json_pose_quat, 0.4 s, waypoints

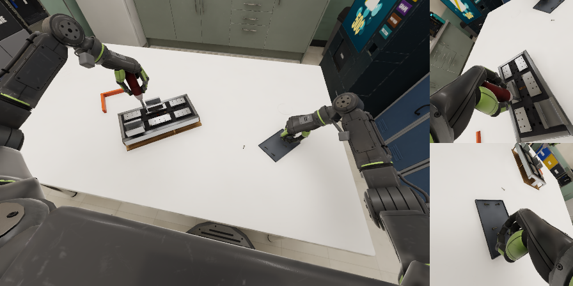R 525 -203 13, 1 0 -100, -5 100 0, 0, tips 18 41 106, 19 53 107, 7 45 63, -10 43 56, -22 42 51. L 510 387 183, -2 5 -100, -70 72 5, 27, tips 14 -23 124, 23 -64 125, 6 -65 125, -10 -43 57, -22 -42 51. Base. Head 12 56. Camera 93 16 557, 55 12 -83, 21 -98 0
{"right": {"position": [0.525, -0.203, 0.013], "rotation": [0.004, -0.026, 1.000, -0.001], "gripper": 0.000, "thumb": [0.018, 0.041, 0.106], "index": [0.019, 0.053, 0.107], "middle": [0.007, 0.045, 0.063], "ring": [-0.010, 0.043, 0.056], "little": [-0.022, 0.042, 0.051]}, "left": {"position": [0.510, 0.387, 0.183], "rotation": [0.001, 0.376, -0.926, -0.028], "gripper": 0.027, "thumb": [0.014, -0.023, 0.124], "index": [0.023, -0.064, 0.125], "middle": [0.006, -0.065, 0.125], "ring": [-0.010, -0.043, 0.057], "little": [-0.022, -0.042, 0.051]}, "base": [0.000, 0.000, 0.000], "head": [0.207, 0.971]}

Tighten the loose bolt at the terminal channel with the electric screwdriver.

{"right": {"position": [0.526, -0.203, 0.013], "thumb": [0.019, 0.044, 0.104], "index": [0.020, 0.048, 0.103]}, "left": {"position": [0.509, 0.388, 0.182], "gripper": 0.012, "thumb": [0.015, -0.039, 0.120], "index": [0.022, -0.056, 0.122], "middle": [0.006, -0.058, 0.121], "ring": [-0.010, -0.043, 0.056], "little": [-0.021, -0.042, 0.050]}}
